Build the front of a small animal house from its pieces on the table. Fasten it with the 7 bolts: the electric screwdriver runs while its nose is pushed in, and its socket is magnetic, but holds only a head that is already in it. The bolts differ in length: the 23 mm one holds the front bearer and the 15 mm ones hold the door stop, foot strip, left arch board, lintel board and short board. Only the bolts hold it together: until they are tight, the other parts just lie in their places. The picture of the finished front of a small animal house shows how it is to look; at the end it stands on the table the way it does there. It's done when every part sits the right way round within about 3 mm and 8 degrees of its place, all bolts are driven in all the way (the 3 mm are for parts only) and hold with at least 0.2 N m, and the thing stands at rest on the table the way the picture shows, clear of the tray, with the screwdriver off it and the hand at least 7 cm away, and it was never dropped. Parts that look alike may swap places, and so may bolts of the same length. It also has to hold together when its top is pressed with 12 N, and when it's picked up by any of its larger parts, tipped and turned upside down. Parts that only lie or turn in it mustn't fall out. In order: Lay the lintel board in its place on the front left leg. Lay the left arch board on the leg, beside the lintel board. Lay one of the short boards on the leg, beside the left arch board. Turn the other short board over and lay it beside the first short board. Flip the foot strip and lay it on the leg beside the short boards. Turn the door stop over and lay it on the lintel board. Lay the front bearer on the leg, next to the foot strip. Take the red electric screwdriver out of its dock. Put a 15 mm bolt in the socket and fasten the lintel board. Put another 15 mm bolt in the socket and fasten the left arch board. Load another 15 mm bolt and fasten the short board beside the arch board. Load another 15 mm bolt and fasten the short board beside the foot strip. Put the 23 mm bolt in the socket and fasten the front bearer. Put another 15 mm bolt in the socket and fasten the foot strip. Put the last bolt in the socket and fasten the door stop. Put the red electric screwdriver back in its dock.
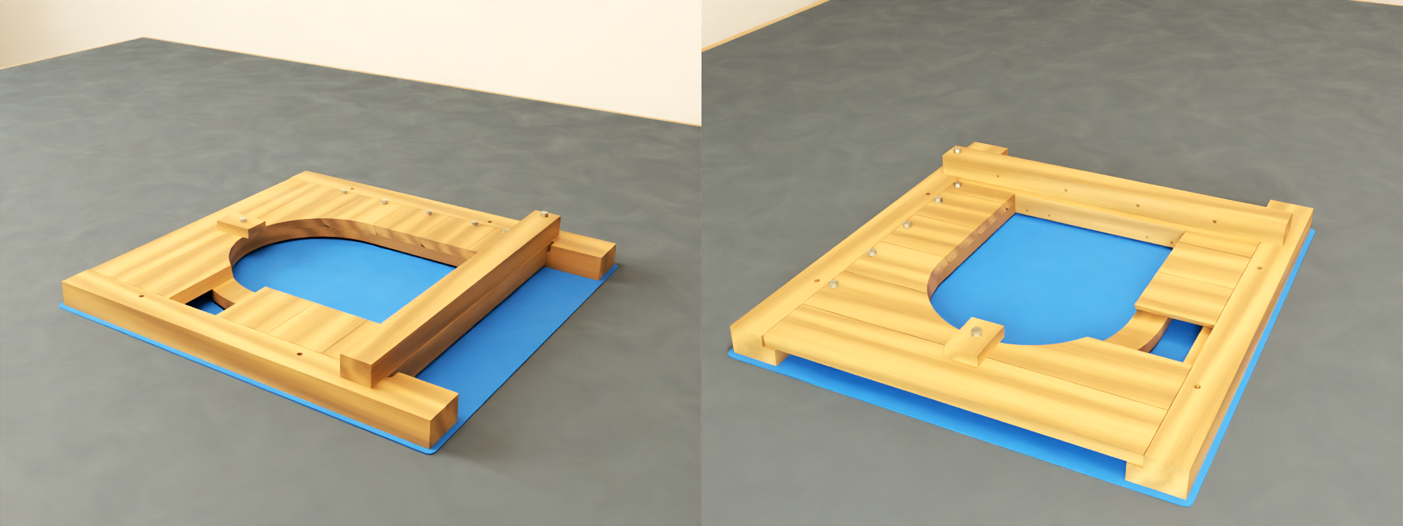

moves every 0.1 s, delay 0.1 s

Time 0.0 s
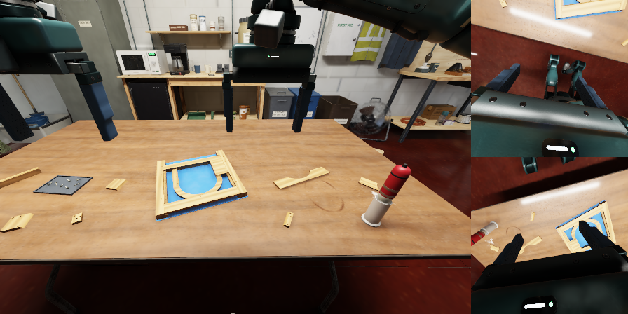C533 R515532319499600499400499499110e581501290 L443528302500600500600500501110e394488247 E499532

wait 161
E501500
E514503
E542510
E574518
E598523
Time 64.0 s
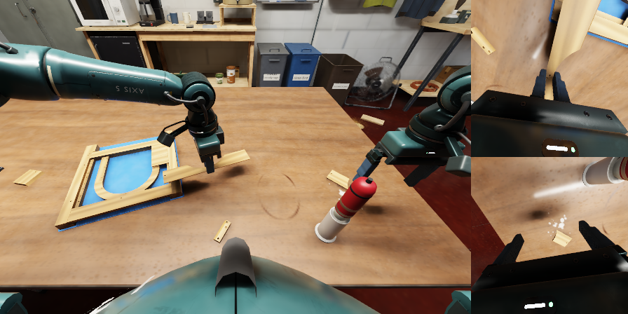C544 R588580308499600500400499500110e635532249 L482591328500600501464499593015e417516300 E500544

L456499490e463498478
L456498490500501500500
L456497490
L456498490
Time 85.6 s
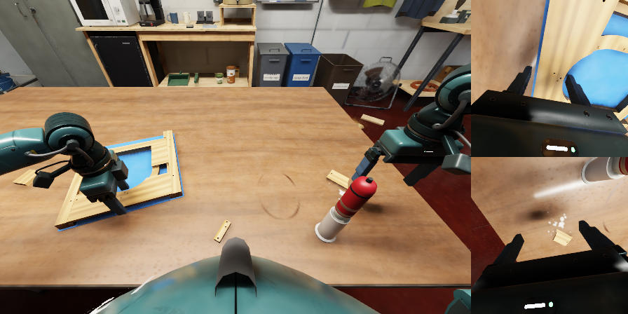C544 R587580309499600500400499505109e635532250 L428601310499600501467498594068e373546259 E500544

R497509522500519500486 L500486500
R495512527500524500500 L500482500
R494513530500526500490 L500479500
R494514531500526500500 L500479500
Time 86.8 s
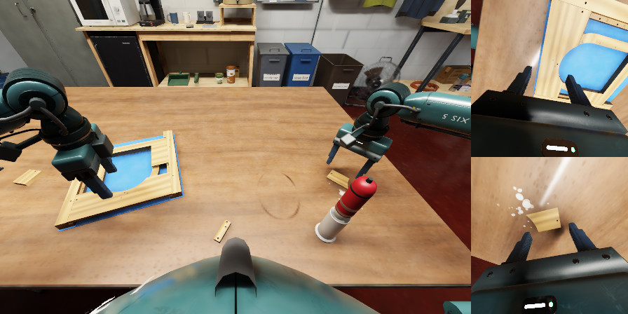C544 R583597333499600499429500570074e625532271 L428583310499600501467498594068e373541260 E500544

hold
R500500500
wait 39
R500502500
R501504500
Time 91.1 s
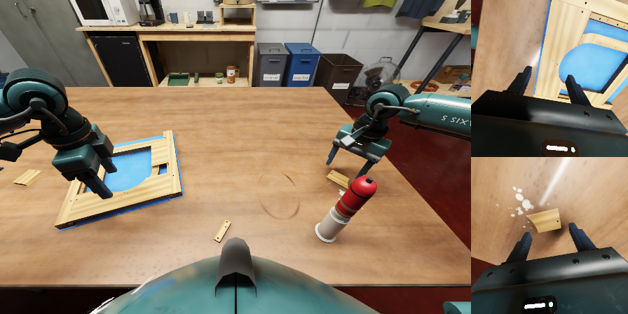C544 R583598333499600499429500570074e625533271 L428583310499600501467498594068e373541260 E500544

R502507500
R502510500
R502512500
R501510500
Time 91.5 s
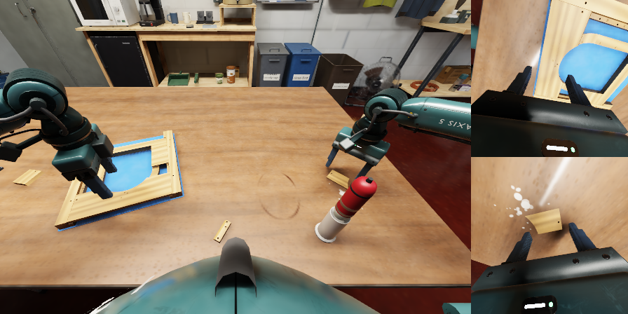C544 R584601333499600499429500570074e625534271 L428583310499600501467498594068e373541260 E500544

R500507500
R500504500
R500502500
R500501500500500500497
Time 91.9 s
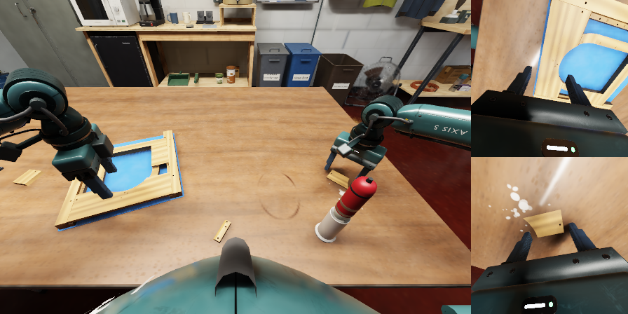C544 R584604333499600499429500570074e625535272 L428583310499600501467498594068e373541260 E500544

hold
R500500500500500500497
R500500500500500500497
R500500500500500500497
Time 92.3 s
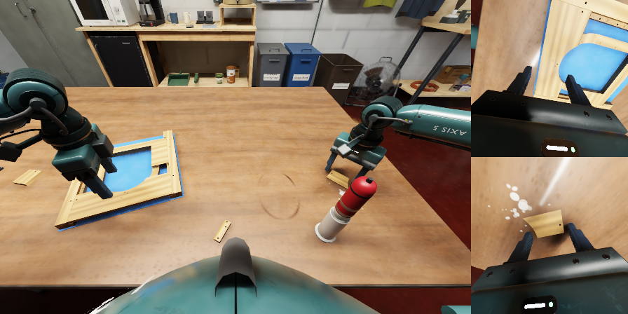C544 R584604333499600499429500570070e625535272 L428583310499600501467498594068e373541260 E500544

R500500500500500500497
R500500500500500500497
R500500500500500500497
R500500500500500500497
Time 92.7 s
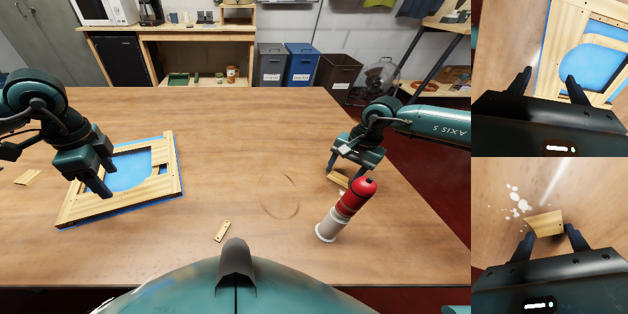C544 R584604333499600499429500570064e625535272 L428583310499600501467498594068e373541260 E500544

R500500500500500500497
R500500500500500500497
R500500500500500500497
R500500500500500500497
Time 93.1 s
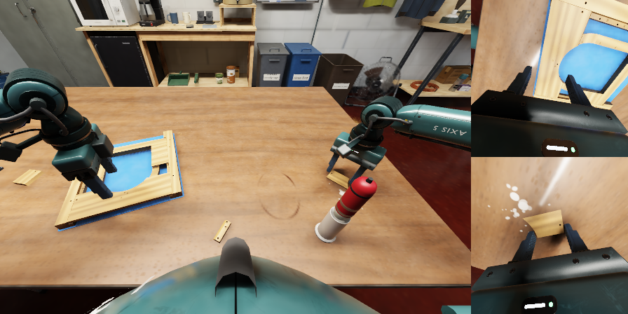C544 R584604333499600499429500570058e625535272 L428583310499600501467498594068e373541260 E500544

R500500500500500500497
R500500500500500500497
hold
R500500500500500500497
hold
R500500500500500500497
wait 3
Re502540495
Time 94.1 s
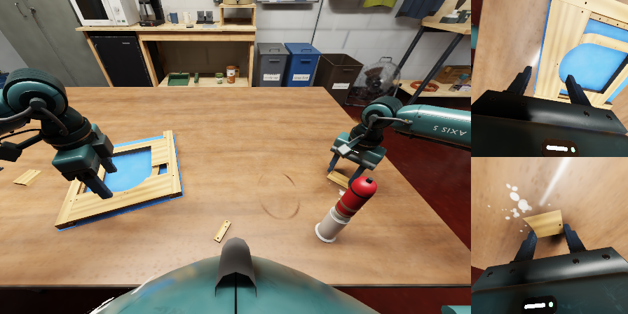C544 R584604333499600499429500570053e625535272 L428583310499600501467498594068e373541260 E500544

Le500498500
Re501520496
hold
hold
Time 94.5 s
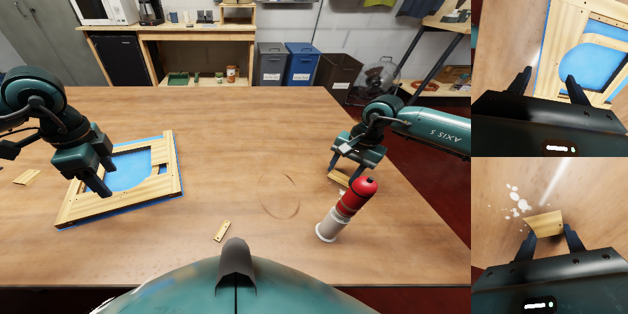C544 R584604333499600499429500570053e626544270 L428583310499600502467498594068e373541260 E500544

R499497501501500500497
R499493500
R500486500
R499479500
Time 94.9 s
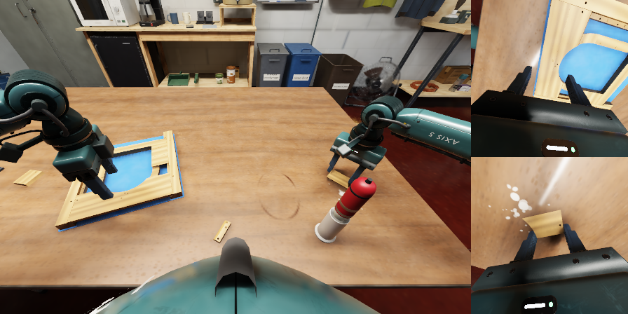C544 R584603333499600500429499570053e626545270 L428584310499600501467498594068e373541260 E500544

R493476500499497500500
R486477501499494500500
R475481502500490500500
R464486502500485500500
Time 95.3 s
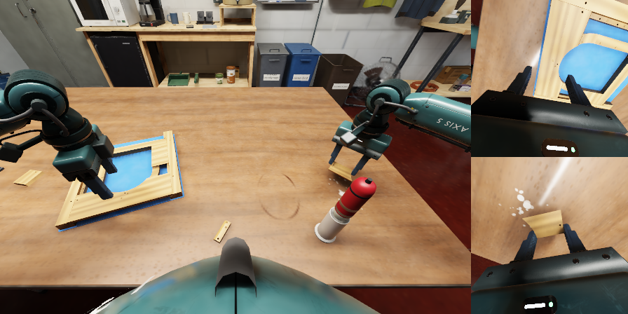C544 R581594333499600499426500567053e625542272 L428584310499600501467498594068e373541260 E500544

R457489503500482500500
R454491503500481500500
R453492503500480500500
R453492504500480500500
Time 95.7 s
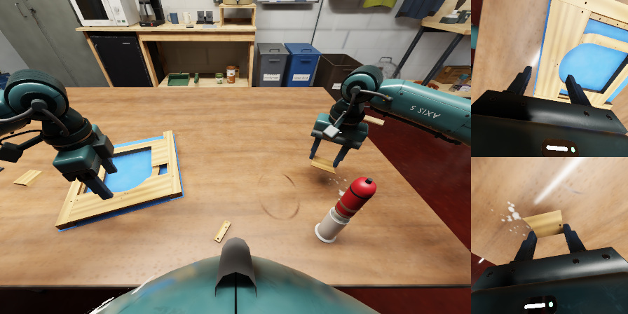C544 R563589334499600499411500546053e617541282 L428584310499600501467498594068e373541260 E500544

R452492504500480500500
R452493504500480500500e468493525
R452492504500480501500
R452491505500481501500
